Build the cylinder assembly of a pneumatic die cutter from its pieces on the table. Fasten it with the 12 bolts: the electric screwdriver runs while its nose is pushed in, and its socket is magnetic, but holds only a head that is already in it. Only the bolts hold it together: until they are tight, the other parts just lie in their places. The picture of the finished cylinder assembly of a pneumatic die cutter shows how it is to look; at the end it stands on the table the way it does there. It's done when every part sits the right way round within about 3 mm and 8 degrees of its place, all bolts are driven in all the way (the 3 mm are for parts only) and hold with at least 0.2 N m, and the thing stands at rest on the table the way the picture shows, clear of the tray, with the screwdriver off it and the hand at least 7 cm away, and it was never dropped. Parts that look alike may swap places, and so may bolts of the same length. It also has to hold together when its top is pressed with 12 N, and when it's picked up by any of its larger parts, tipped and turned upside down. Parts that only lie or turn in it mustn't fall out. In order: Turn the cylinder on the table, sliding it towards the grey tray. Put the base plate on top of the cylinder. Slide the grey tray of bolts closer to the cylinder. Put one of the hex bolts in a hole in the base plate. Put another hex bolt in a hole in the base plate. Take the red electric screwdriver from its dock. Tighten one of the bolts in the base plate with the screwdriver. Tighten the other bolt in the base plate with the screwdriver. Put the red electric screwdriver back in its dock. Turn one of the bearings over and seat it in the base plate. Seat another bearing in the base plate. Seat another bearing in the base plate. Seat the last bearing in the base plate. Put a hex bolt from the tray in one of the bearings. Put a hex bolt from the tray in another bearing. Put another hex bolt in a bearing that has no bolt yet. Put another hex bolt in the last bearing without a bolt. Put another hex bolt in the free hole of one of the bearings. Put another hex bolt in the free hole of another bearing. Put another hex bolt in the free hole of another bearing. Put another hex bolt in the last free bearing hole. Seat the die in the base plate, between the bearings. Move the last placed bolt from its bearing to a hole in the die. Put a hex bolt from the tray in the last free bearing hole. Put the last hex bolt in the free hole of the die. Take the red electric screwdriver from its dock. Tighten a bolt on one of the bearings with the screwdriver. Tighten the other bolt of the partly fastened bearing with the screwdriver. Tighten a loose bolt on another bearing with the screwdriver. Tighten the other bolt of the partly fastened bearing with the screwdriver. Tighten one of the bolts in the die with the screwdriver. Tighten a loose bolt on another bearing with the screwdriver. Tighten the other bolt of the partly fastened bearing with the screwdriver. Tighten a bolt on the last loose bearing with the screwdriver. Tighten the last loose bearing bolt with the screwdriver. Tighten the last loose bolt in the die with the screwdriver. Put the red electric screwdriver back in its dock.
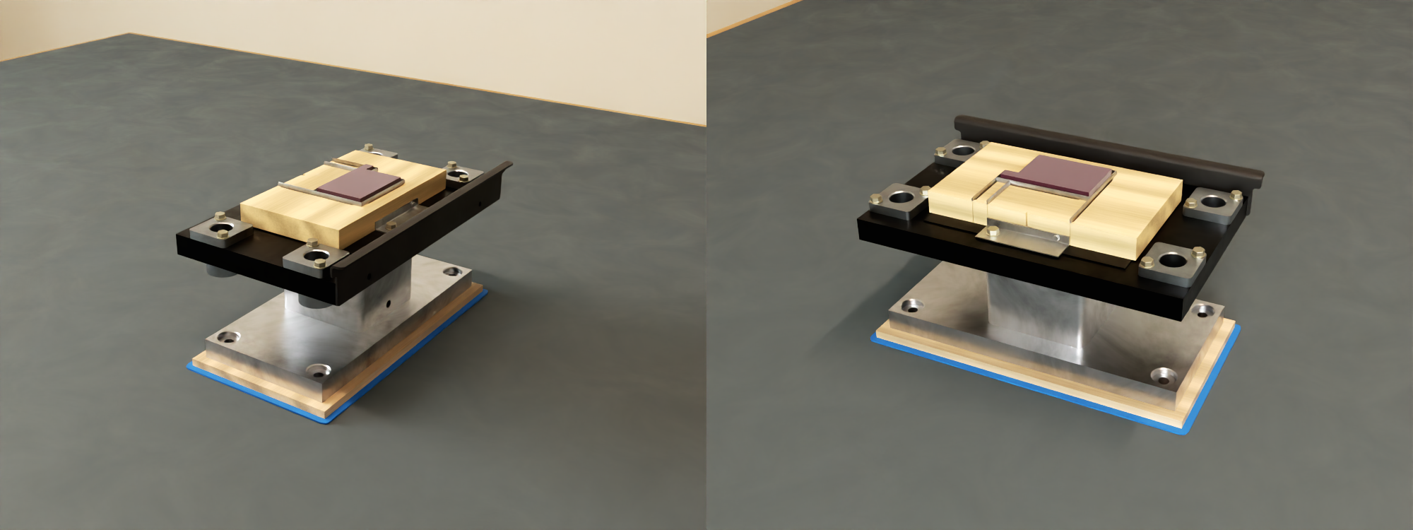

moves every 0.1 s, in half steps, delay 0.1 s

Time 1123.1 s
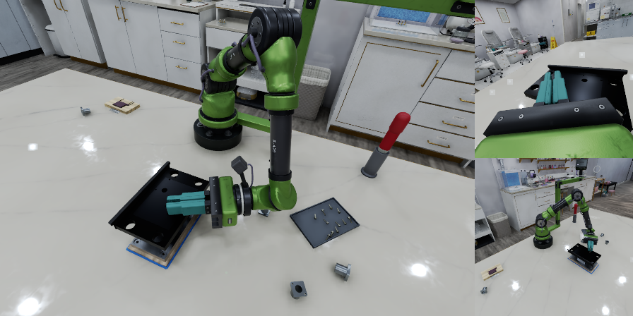C542 R472598318401503486486498599006e518526360

R500506500
R500504500
hold
hold
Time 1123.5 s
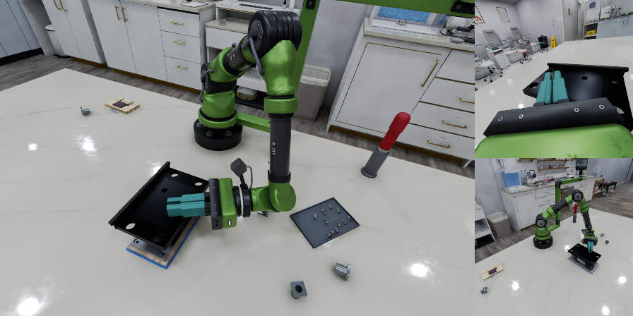C542 R472599318401503486486498599006e518527359

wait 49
R498502502
hold
hold
hold
R500502502
R500504502
